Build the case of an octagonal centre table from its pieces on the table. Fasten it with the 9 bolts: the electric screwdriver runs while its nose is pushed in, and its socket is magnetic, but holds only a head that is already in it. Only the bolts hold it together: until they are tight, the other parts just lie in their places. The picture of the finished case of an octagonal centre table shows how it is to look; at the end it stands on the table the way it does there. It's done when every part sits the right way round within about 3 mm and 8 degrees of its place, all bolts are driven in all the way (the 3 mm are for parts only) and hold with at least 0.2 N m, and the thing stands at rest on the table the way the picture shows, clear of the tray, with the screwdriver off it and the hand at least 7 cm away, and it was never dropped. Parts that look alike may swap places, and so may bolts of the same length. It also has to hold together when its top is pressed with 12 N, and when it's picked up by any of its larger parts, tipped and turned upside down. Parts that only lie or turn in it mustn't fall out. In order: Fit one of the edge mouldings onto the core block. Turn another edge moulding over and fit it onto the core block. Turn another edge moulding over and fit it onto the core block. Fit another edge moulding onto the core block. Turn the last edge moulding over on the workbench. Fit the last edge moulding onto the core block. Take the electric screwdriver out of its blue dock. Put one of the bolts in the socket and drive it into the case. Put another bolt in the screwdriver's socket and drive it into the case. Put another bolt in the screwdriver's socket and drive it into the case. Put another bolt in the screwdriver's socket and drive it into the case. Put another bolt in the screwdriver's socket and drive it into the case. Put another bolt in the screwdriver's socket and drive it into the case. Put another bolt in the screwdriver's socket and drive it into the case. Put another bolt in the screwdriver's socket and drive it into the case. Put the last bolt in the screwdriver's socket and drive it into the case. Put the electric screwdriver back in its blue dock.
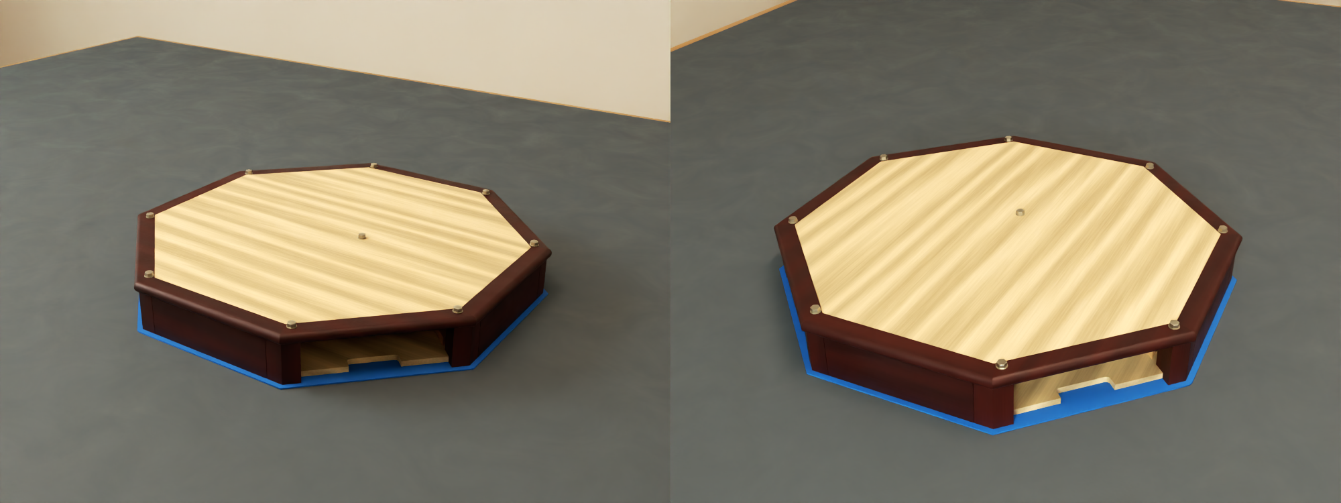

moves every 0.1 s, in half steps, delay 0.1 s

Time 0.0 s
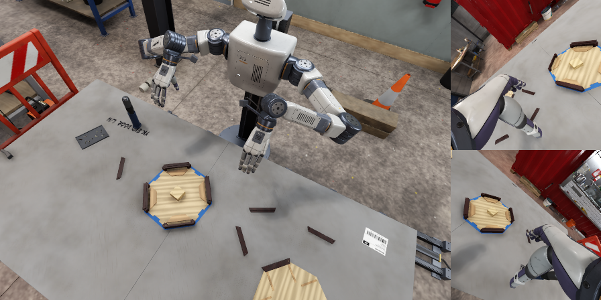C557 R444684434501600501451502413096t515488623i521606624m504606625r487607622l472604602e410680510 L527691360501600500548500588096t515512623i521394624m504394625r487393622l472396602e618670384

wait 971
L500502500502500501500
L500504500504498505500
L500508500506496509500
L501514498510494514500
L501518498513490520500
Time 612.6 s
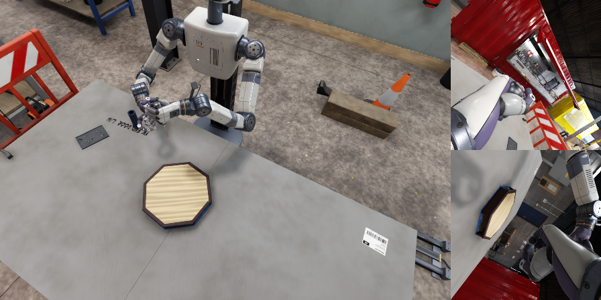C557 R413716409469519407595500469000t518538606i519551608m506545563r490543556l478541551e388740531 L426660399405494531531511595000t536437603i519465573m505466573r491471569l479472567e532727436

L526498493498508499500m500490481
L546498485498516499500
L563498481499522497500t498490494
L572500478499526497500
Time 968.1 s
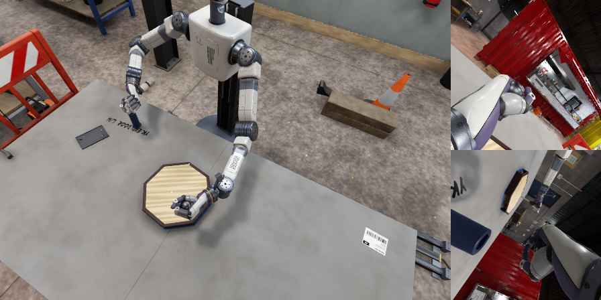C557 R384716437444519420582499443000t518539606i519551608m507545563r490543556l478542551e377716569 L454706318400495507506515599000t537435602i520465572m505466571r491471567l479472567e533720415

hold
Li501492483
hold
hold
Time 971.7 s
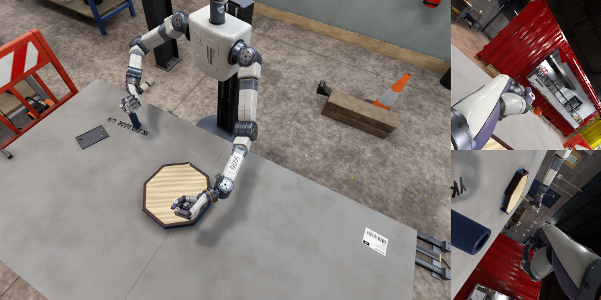C557 R384716437444519419582499443000t517539606i519551608m507545563r490543556l478542551e377716569 L454707318400495507506515599000t536435602i520465572m506466572r491471567l479472567e533721415

hold
hold
hold
hold
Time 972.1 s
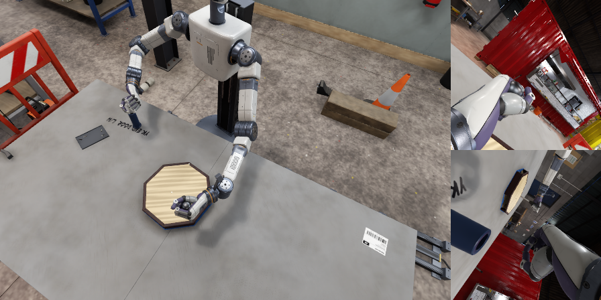C557 R384716437444519419582499443000t517539606i519551608m507545563r490543556l478542551e377716569 L454707318400495507506515599000t536435602i520465572m506466571r491471567l479472567e533721415

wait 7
Li503492483
hold
hold
Li502492483
hold
hold
hold
hold
hold
Lm499489484
hold
hold
Lr498488488
hold
hold
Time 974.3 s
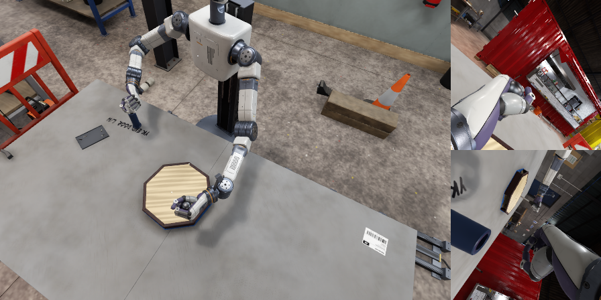C557 R384716437444519419582499443000t517539606i519551608m507545563r490543556l478542551e377716569 L454707318400495507506515599000t537435602i520465572m505466571r491471567l479472567e533721415

hold
hold
Rt502504498
hold
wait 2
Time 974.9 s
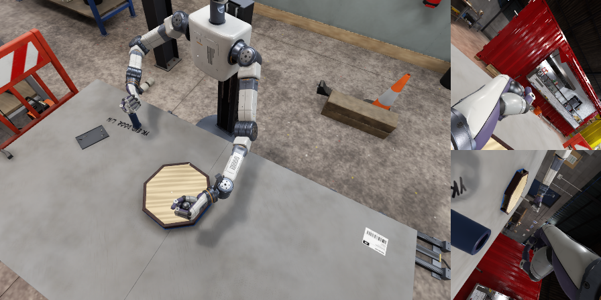C557 R384716437444519419582499443000t518539606i519551608m507545563r490543556l478542551e377716569 L454707318400495507506515599000t537435602i520465572m505466571r491471567l479472567e533721415

Rt500504498 Lt497495497i501492483
Lm500489483
hold
hold
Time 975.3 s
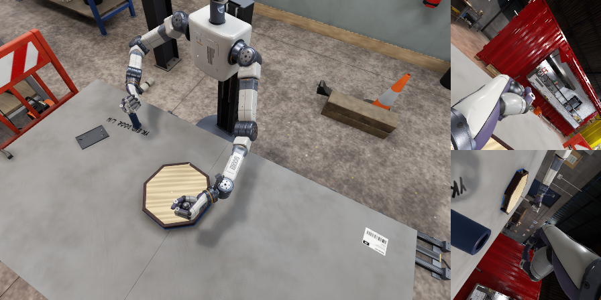C557 R384716437444519419582499443000t518539606i519551608m507545563r490543556l478542551e377716569 L454707318400495507506515599000t536435602i520465572m505466571r491471567l479472567e533721415

Li502492483
hold
Lm500489484
hold
L500500500
L499482502501502498500
L490460515501508498500e522490493
L479434536500516500500
L463422560498524499500
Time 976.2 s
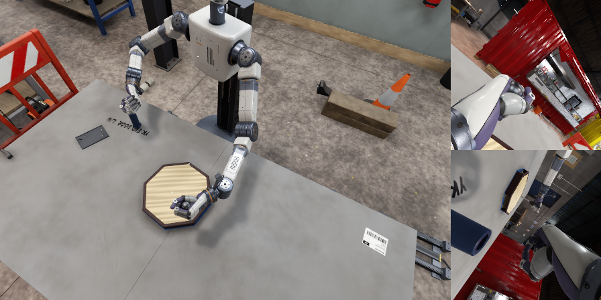C557 R384717437444519420582499443000t518539606i519551608m507545563r490543556l478542551e377716569 L454705318401495509508514599000t536435602i519465572m505466571r491471567l479472567e534720415

L456430571501528498500e521484490
L449440574501530498500
L446454579501530498500r499487488e509490494
L443460587498530499500
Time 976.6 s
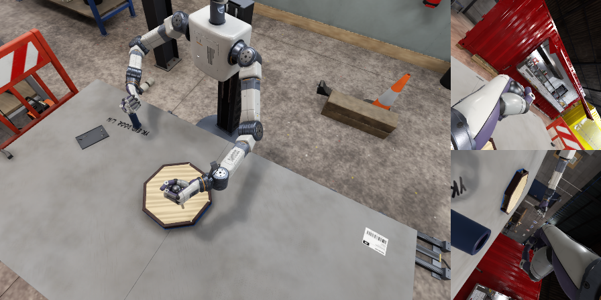C557 R384716437444519420582499443000t518539606i519551608m507545563r490543556l478542551e377716569 L445691332404495526525514596000t536435602i519465572m505466571r491471567l479472567e538718413

L444464593498530499500
L443466594498530499500e491496499
L442466589501530498500
L443466587500530500500
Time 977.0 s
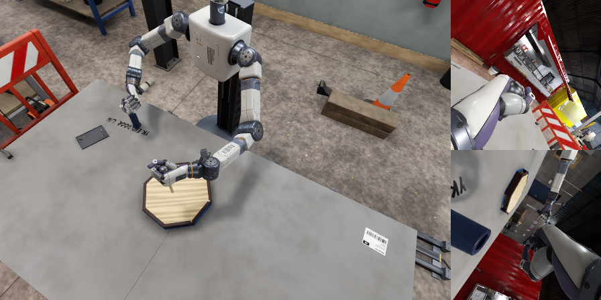C557 R384716437444519420582499443000t518539606i519551608m507545563r490543556l478542551e377716569 L434684351411495545544514589000t536435602i519465572m506466571r491471567l479472567e537717413

L443466587498530499500e473490494
L445466588498530499500
L444466590498530499500
L445466591500530500500
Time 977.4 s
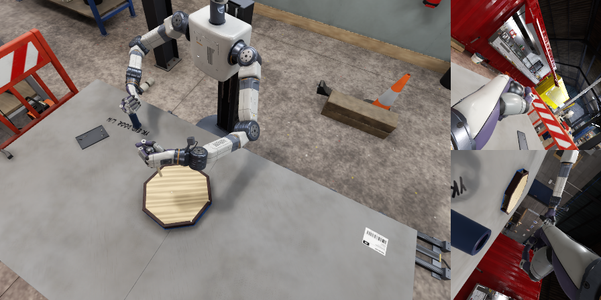C557 R384717437444519420582499442000t518539606i519551608m507545563r490543556l478542551e377716569 L424678369422494562561514578000t536435602i519465572m506466571r491471567l479472567e532716412

L443466594498530499500e457486496
L441464593499530497500
L442464591498530499500
L446466586500530500500e444482502
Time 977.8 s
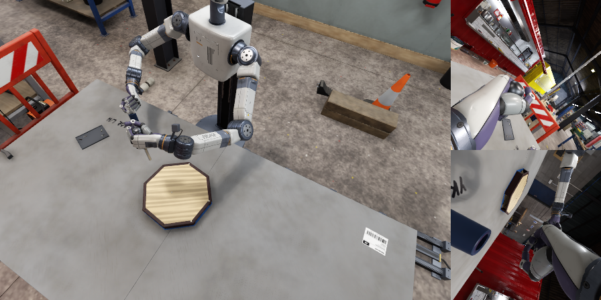C557 R384716437444519420582499442000t518539606i519551608m507545563r490543556l478542551e377716569 L413671388436494577576514564000t536435602i519465572m506466571r491471567l479472567e523714411

L447470585498528499500
L452476576498524499500t497496498r498487488
L464480558498518499500
L478488538498512499500
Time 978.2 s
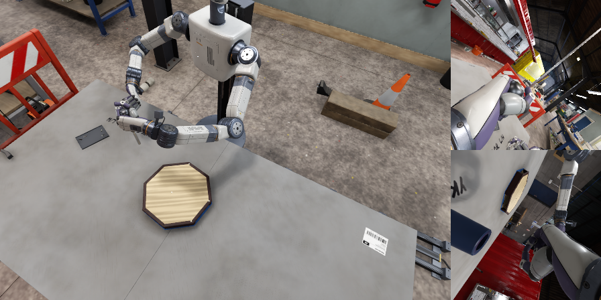C557 R384717437444519420582499442000t518539606i519551608m507545563r490543556l478542551e377716569 L403665405452494587586514549000t536435602i519465572m506466571r491471567l479472567e512710412

L492492516
Li503492483
hold
hold
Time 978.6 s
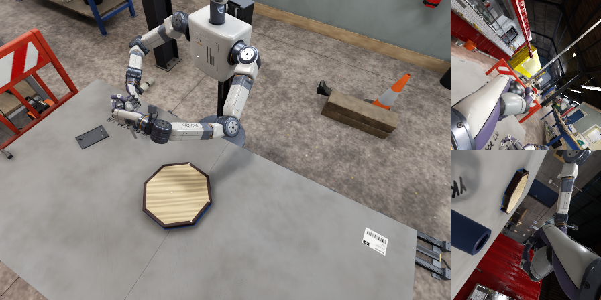C557 R384716437444519420582499443000t518539606i519551608m507545563r490543556l478542551e377716569 L400664410457494590589514544000t536435602i520465572m506466571r491471567l479472567e508709413

Lt498498499
Lt498499500
Li502492483
Lt498499499
hold
hold
hold
hold
hold
Lm500489485
hold
hold
hold
Lr499487489
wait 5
Li501492483
hold
Lr498487488
hold
Lt498498499
Rt499504498 Lt498497499
Lt497497499
